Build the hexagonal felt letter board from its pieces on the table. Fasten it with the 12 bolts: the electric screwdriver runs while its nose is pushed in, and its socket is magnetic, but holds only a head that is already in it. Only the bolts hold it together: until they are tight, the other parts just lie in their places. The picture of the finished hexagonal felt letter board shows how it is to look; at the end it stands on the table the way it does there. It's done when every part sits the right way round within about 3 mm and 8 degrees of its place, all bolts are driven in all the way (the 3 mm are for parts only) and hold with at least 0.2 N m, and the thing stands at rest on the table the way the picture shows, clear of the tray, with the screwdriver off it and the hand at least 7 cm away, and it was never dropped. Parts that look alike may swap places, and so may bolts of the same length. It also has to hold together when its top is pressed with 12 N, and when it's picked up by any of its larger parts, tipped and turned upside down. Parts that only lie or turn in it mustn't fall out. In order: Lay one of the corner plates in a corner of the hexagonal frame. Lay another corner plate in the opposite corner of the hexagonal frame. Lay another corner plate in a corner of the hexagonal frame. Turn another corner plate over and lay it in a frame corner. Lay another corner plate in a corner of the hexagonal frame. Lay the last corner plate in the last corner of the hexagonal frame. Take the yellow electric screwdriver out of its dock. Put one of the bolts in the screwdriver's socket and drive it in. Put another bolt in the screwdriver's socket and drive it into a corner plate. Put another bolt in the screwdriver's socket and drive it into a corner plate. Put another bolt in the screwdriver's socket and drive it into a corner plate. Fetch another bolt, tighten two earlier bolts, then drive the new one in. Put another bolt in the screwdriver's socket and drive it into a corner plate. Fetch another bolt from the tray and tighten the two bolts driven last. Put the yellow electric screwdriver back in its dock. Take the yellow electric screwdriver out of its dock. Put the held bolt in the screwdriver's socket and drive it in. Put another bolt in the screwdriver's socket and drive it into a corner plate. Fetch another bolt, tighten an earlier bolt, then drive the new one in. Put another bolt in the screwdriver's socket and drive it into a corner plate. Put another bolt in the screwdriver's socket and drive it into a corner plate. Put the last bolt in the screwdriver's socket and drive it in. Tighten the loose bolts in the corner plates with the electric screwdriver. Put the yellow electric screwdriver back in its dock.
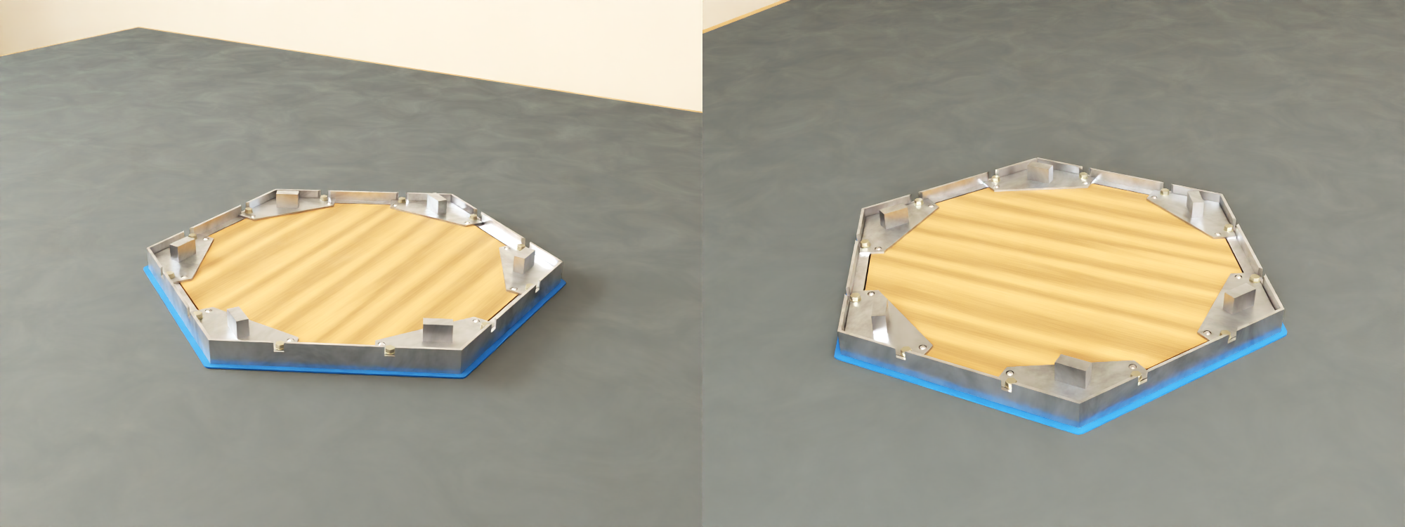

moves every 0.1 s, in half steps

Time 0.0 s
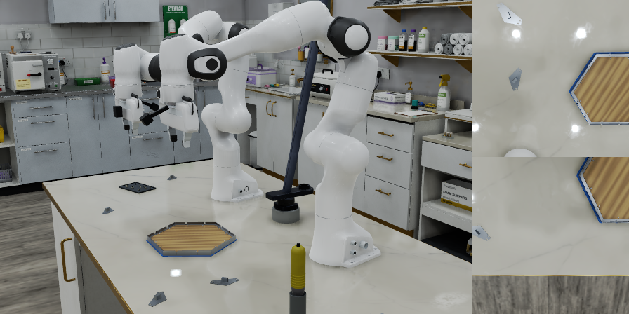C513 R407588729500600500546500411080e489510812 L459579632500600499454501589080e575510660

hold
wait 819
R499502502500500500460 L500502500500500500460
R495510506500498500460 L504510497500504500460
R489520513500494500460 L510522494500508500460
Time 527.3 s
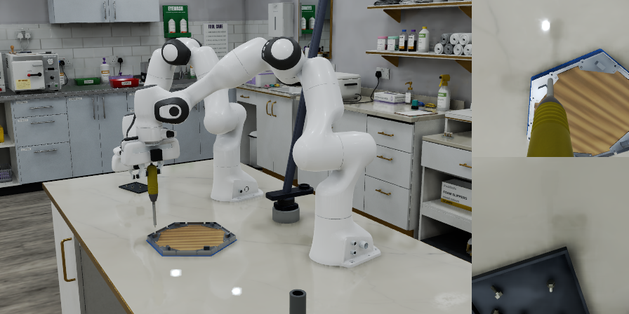C513 R384666861500600500589500545010e445524833 L427620703500600499582500557034e540528696

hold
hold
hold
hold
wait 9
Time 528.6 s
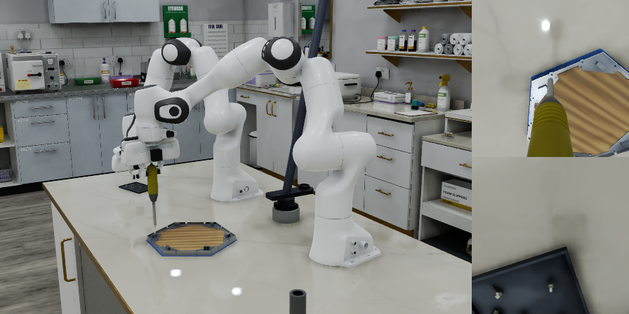C513 R384666861500600500589500545010e445524833 L427620703500600499582500557034e540528696

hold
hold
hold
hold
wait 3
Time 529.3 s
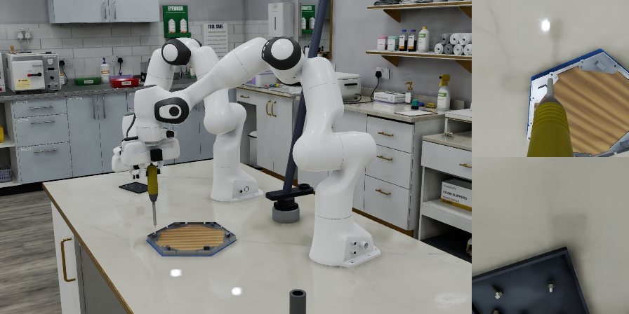C513 R384666861500600500589500545010e445524833 L427620703500600499582500557034e540528696

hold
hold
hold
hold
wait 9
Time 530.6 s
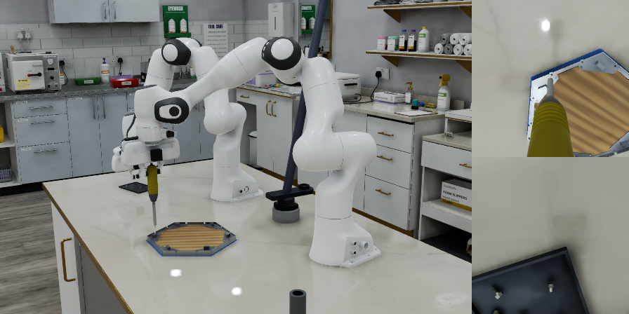C513 R384666861500600500589500545010e445524833 L427620703500600499582500557034e540528696

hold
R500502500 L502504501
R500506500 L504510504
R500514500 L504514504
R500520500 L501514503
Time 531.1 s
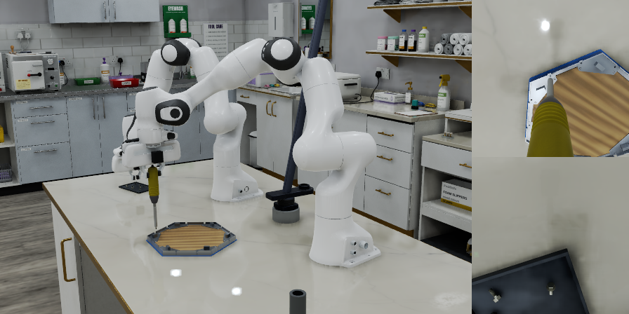C513 R384667861500600500589500545010e444525834 L428621703500600499582500557034e540529697

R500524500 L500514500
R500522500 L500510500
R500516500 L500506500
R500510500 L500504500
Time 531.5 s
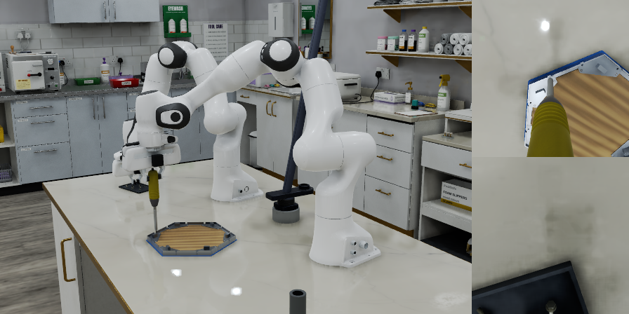C513 R384672861500600500589500545010e440528835 L428624703500600499582500557034e539530698

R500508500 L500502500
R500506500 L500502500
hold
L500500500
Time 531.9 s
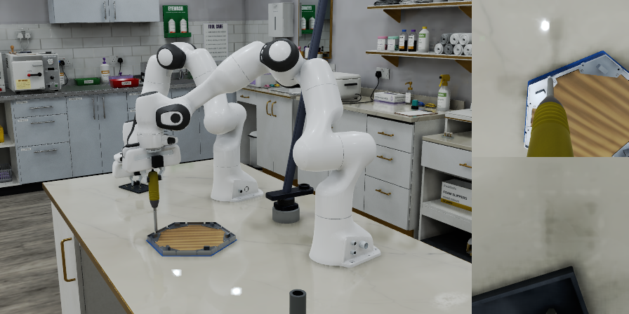C513 R384674861500600500589500545010e439529836 L428625703501600499582500557034e539530698

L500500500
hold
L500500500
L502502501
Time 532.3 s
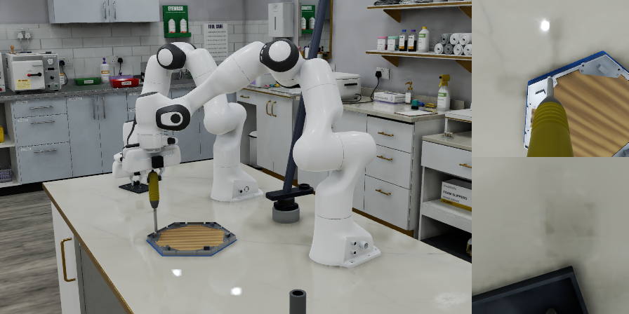C513 R384674861500600500589500545010e439529836 L428626703500600499582500557034e539530698

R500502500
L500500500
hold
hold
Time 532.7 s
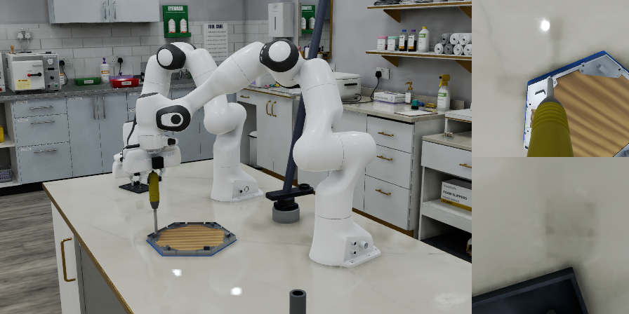C513 R384674861500600500589500545010e439529836 L428626703500600499582500557034e539531699

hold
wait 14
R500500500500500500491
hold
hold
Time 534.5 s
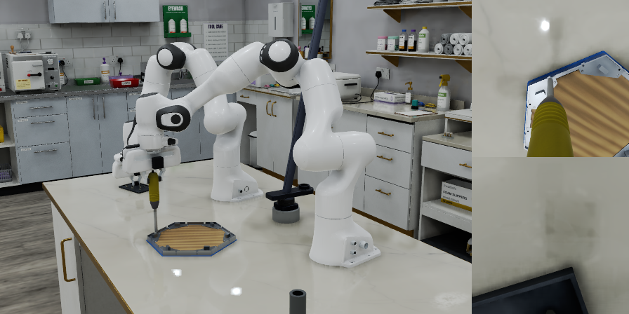C513 R384674861500600500589500545002e439529836 L428626703500600499582500557034e539530699

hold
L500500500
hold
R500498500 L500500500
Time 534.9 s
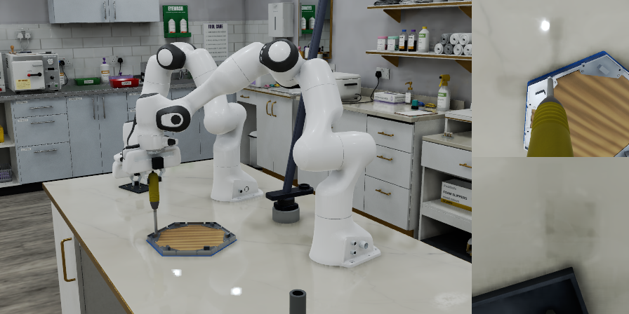C513 R384674861500600500589500545002e439529836 L428627703500600499582500557034e538531699

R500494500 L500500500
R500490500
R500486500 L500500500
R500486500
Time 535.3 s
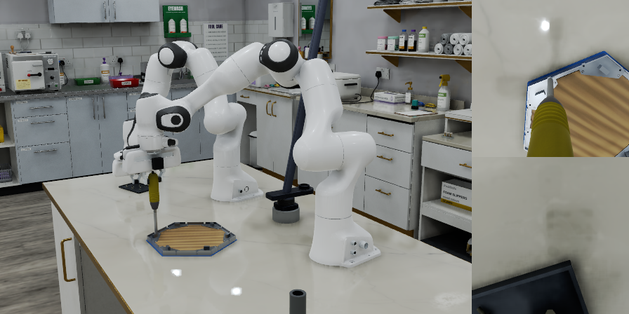C513 R384672861500600501589500545002e441528835 L428627703500600499582500557034e538531699

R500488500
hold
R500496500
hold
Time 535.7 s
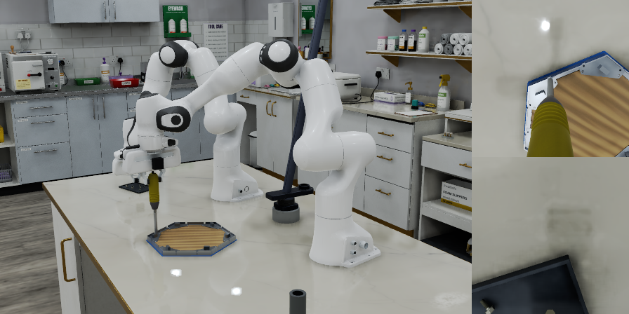C513 R384670861500600500589500545002e442527835 L428627703500600499582500557034e538531699

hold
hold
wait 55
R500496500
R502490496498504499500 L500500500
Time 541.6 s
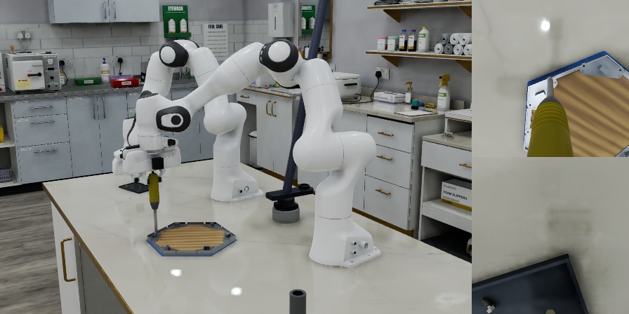C513 R384670861500600500589500545002e442527835 L428627703500600499582500557034e538531699

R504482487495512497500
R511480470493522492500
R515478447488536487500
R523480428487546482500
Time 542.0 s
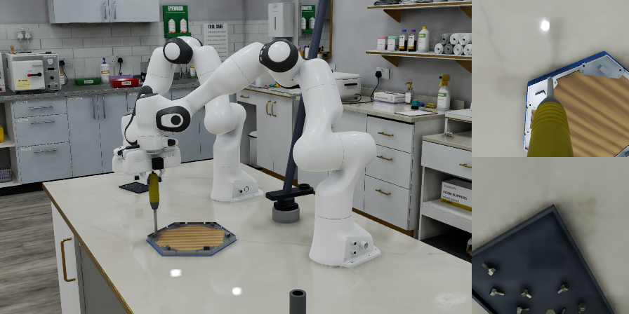C513 R387665852506600493597496524002e446523831 L428627703500600499582500557034e538531699

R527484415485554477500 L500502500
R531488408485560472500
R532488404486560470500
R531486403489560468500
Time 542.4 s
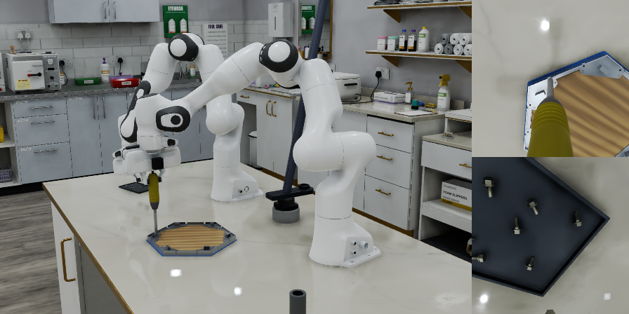C513 R393663835518596479597479486002e450520825 L428627703501600499582500557034e538531699

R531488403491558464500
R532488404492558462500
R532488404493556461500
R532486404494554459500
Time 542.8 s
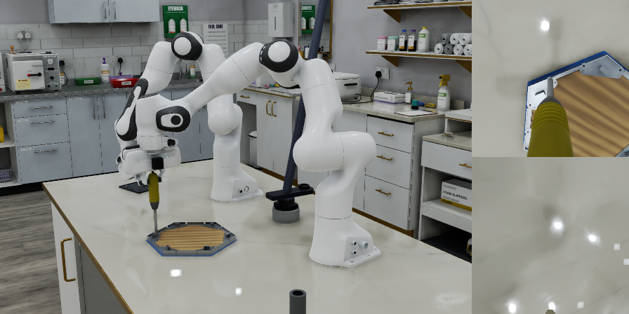C513 R400660812532587462568451445002e451518820 L428627703500600499582500557034e538531699

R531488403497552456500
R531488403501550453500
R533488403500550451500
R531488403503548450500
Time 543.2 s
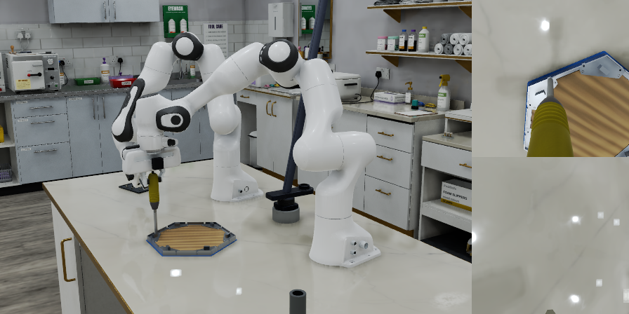C513 R407657790543574448521436426002e450519816 L428627703500600499582500557034e538531699

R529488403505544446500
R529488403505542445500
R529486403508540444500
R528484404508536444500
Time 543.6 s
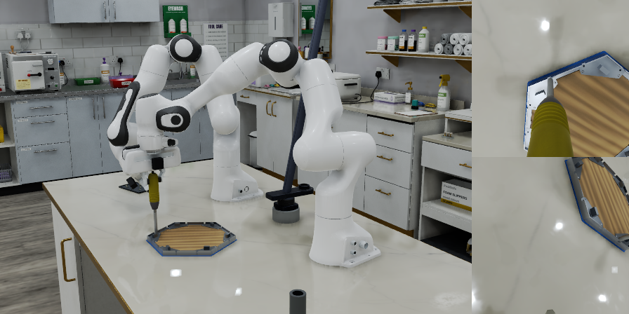C513 R413654769553558438471443423002e447521812 L428627703500600499582500557034e538531699

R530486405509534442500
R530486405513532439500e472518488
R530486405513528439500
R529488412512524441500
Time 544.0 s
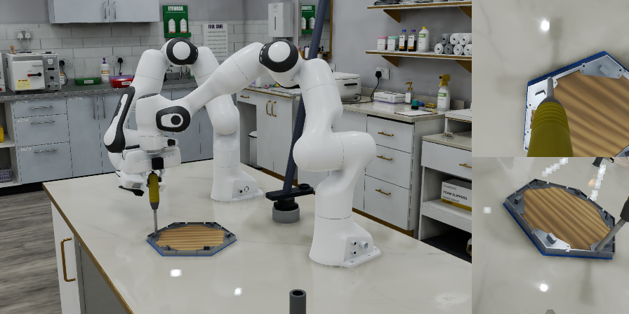C513 R420651749560539430434473430002e441524809 L428627703500600499582500557034e538531699

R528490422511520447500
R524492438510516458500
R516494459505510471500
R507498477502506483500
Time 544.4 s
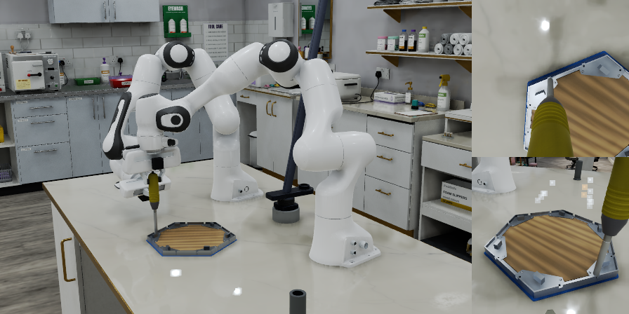C513 R424649737562527426423498436002e437528806 L428627703500600499582500557034e538531699

R503500490502502492500
hold
hold
hold
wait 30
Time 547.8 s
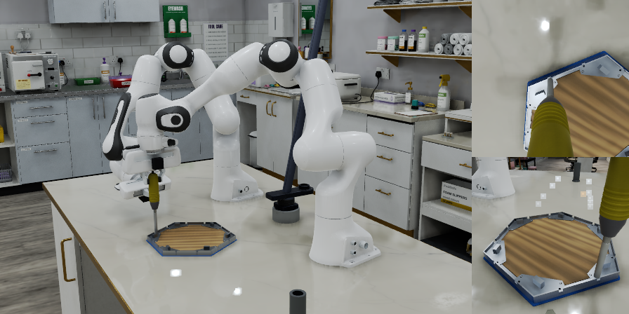C513 R425649737562526426423500436002e436528805 L428627703500600499582500557034e538531699

hold
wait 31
L500504500
L500506500
L500510500
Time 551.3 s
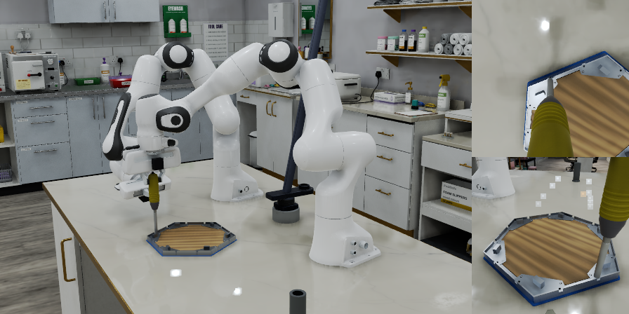C513 R425649737562526426423500436002e436528805 L428627703501600499582500557034e538531699

L501510498
hold
L502508501
hold
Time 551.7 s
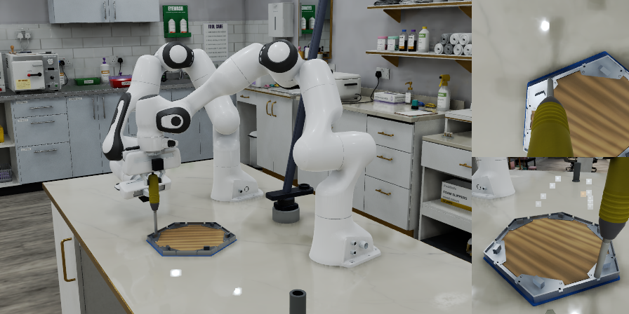C513 R425649737562526426423500436002e436528805 L428628703500600499582500557034e538531699

hold
hold
hold
L501508498
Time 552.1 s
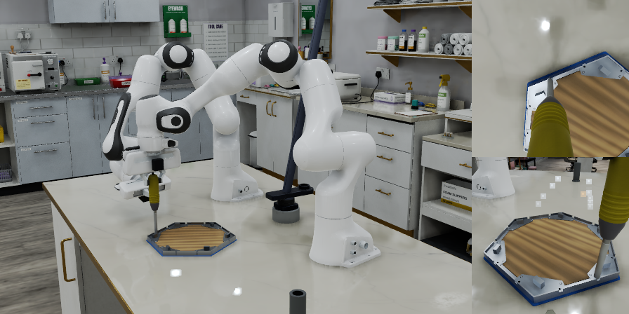C513 R425649737562526426423500436002e436528805 L428628703500600499582500557034e538531699

hold
hold
hold
L500508500
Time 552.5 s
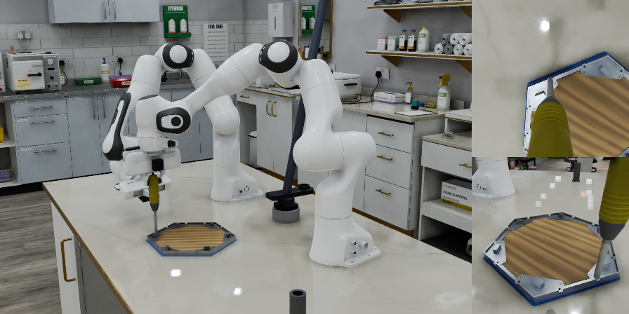C513 R425649737562526426423500436002e436528805 L428628703500600499582500557034e538531699

hold
hold
hold
L502508501
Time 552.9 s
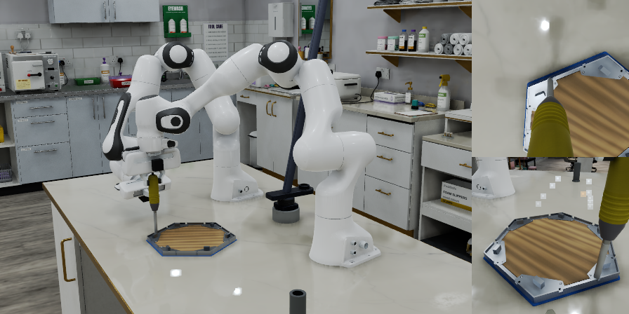C513 R425649737562526426423500436002e436528805 L428628703501600499582500557034e538531699

hold
hold
hold
hold
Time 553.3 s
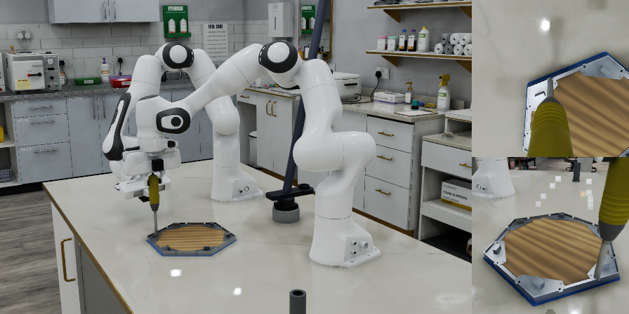C513 R425649737562526426423500436002e436528805 L428628703500600499582500557034e538531699

hold
L501502498
L501498498
L500498500
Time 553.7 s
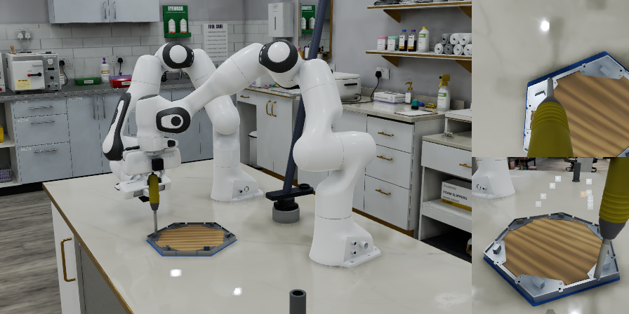C513 R425649737562526426423500436002e436528805 L428628703500600499582500557034e538531699

L502500501
hold
hold
hold
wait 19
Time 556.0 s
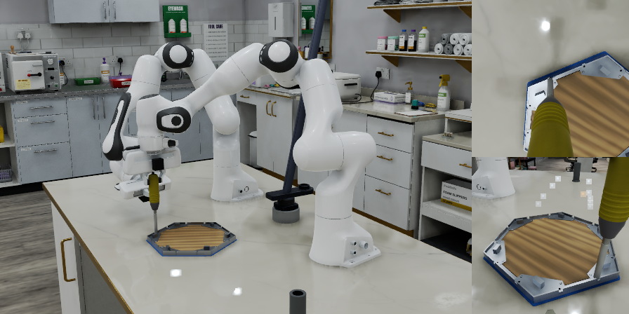C513 R425649737562526426423500436002e436528805 L428627703500600499582500557034e538531699

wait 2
L500502500
hold
L500504500
L500510500
L500512500
L500506500
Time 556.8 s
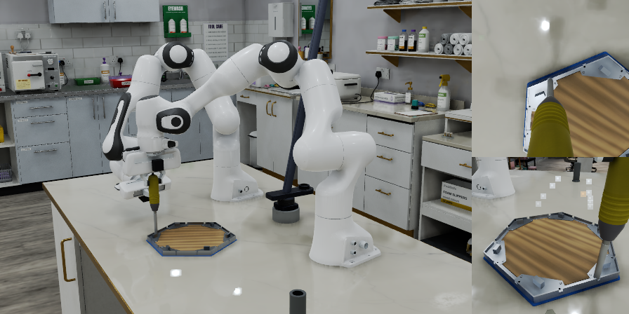C513 R425649737562526426423500436002e436528805 L428628703500600499582500557034e538531699

L500500500
L500498500
L502498501
L502498501
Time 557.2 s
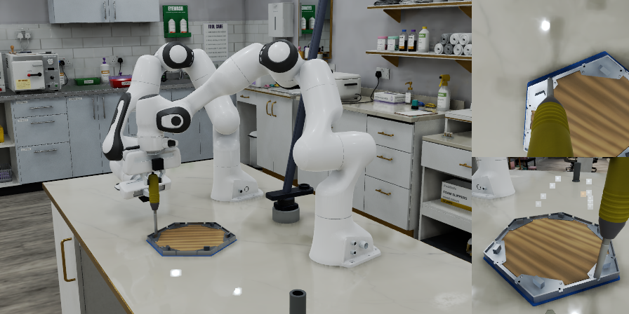C513 R425649737562526426423500436002e436528805 L428628703500600499582500557034e538531699

hold
hold
hold
hold
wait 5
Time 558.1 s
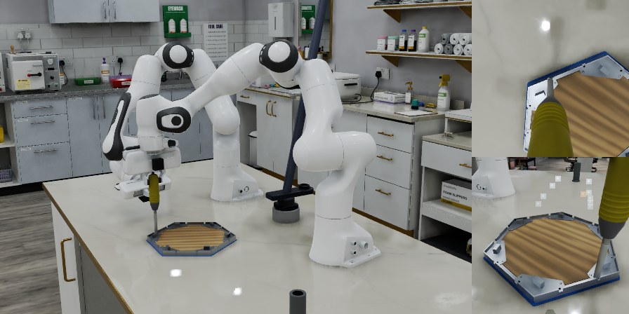C513 R425649737562526426423500436002e436528805 L428628703500600499582501557034e538531699

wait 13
L500500500
L500504500
L500508500
L500512500
L500508500
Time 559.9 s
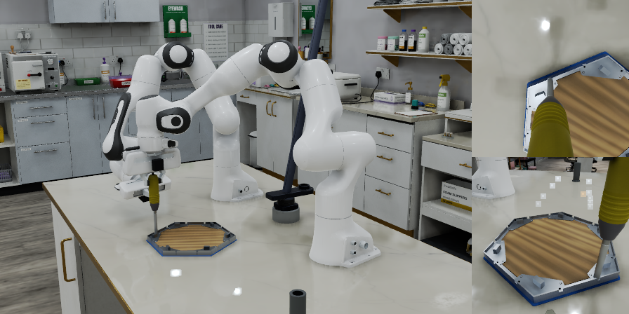C513 R425649737562526426423500436002e436528805 L428628703501600499582500557034e538532700

L500500500
L503496499
L503498499e500494491
L500498500
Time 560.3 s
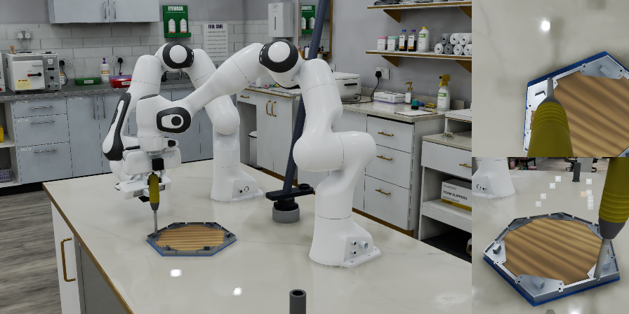C513 R425649737562526426423500436002e436528805 L428628703500600499582501557034e538531699

hold
hold
hold
hold
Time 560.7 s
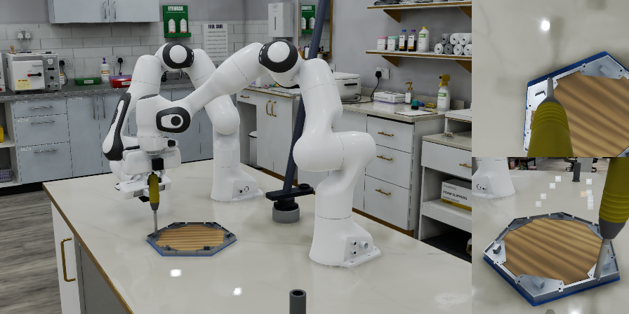C513 R425649737562526426423500436002e436528805 L428628703500600499582500557034e538531699

hold
hold
hold
hold
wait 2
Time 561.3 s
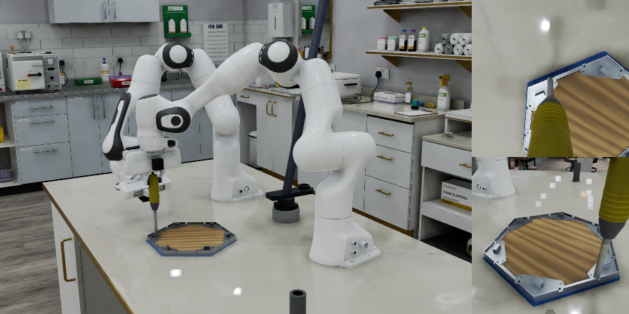C513 R425649737562526426423500436002e436528805 L428628703500600499582500557034e538531698

hold
hold
hold
hold
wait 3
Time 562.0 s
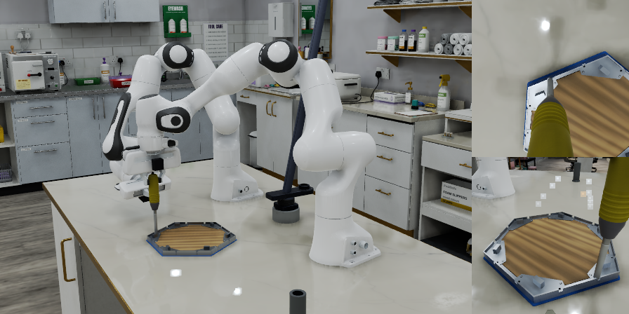C513 R425649737562526426423500436002e436528805 L428628703500600499582500557034e538531699

hold
hold
hold
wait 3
L500500500
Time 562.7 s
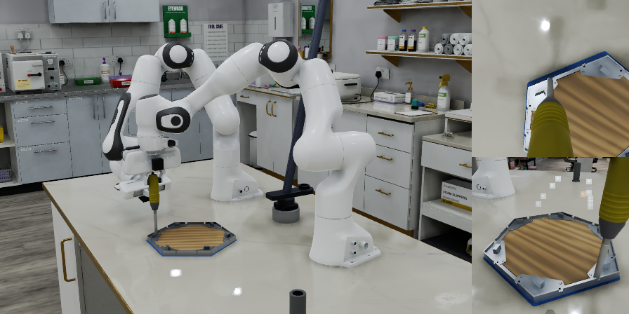C513 R425649737562526426423500436002e436528805 L428628703500600499582500557034e538531698

L500504500
L500508500
L502512501
L502508501
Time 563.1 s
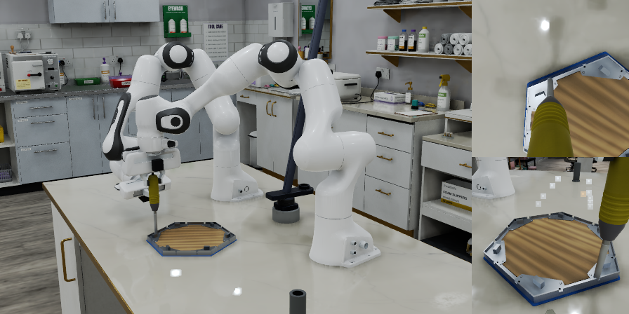C513 R425649737562526426423500436002e436528805 L428628703501600499582500557034e538531699

L502498501
L503496499
L501498498
L500498500
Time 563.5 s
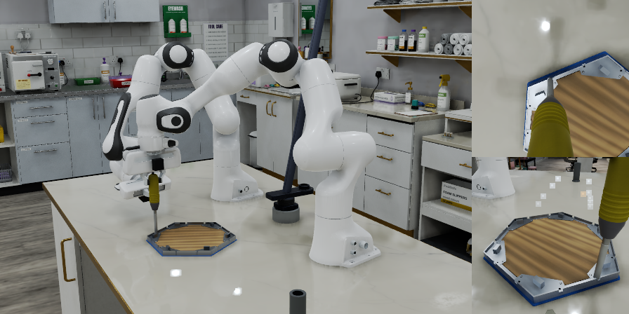C513 R425649737562526426423500436002e436528805 L428628703500600499582500557034e538531698

hold
hold
hold
hold
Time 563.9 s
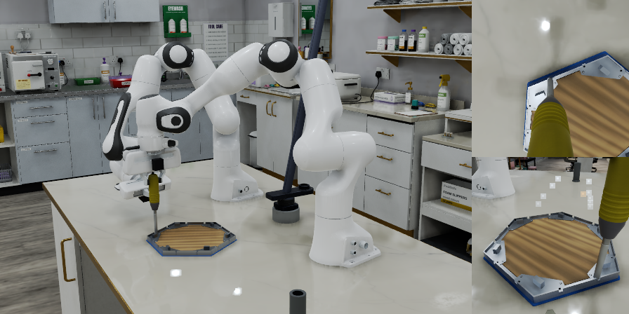C513 R425649737562526426423500436002e436528805 L428628703500600499582500557034e538531699

hold
hold
hold
hold
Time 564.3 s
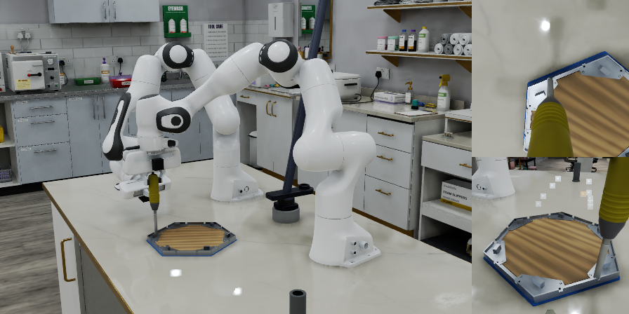C513 R425649737562526426423500436002e436528805 L428628703500600499582500557034e538531699

hold
hold
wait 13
L500502500
L500504500
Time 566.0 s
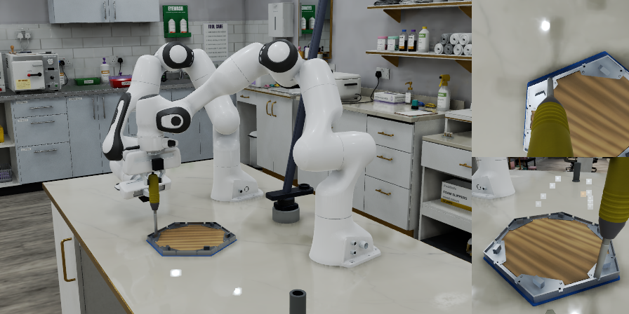C513 R425649737562526426423500436002e436528805 L428628703500600499582500557034e538531699

L500510500
L500512500
L502504501
L503496499
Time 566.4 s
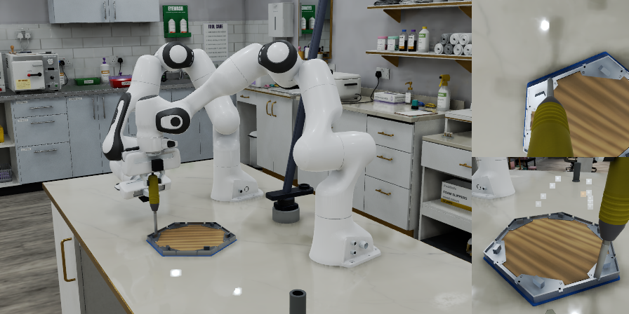C513 R425649737562526426423500436002e436528805 L428628703501600499582500557034e538531699

L502496501
L500498500
hold
hold
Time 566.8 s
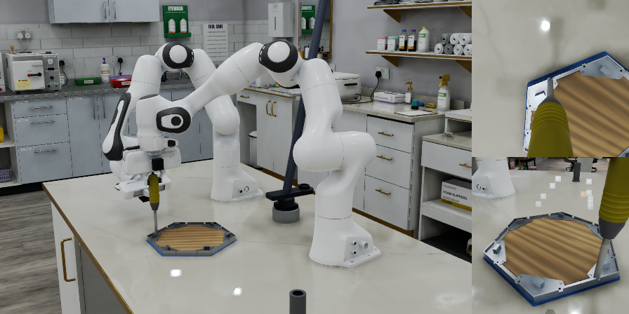C513 R425649737562526426423500436002e436528805 L428628703500600499582500557034e538531699

hold
hold
hold
hold
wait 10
